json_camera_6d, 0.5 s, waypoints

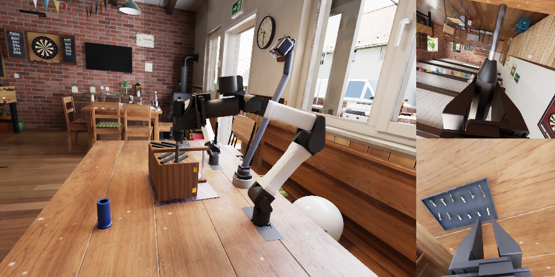R -202 29 1667, -10 96 27, 11 28 -95, 22. L -97 -36 673, -99 12 -9, 12 25 -96, 34. Camera 483, 7 -97 -24
{"right": {"position": [-0.202, 0.029, 1.667], "rotation": [0.989, 0.069, 0.135, 0.110, 0.285, -0.952], "gripper": 0.022}, "left": {"position": [-0.097, -0.036, 0.673], "rotation": [0.093, 0.961, 0.261, 0.122, 0.249, -0.961], "gripper": 0.034}}

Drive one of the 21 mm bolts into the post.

{"right": {"position": [-0.203, 0.038, 1.669], "rotation": [0.989, 0.069, 0.135, 0.110, 0.285, -0.952], "gripper": 0.022}, "left": {"position": [-0.097, -0.036, 0.673], "rotation": [0.080, 0.963, 0.258, 0.116, 0.248, -0.962], "gripper": 0.024}}
